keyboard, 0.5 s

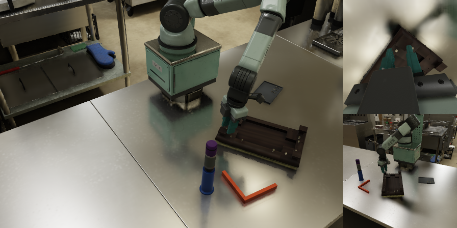R 207 793 853, -8 99 8, -38 -11 92, 28. Camera 882, 0 65 76, 100 0 0

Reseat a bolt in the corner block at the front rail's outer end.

> d11 f4 s4 e28 j2 x7
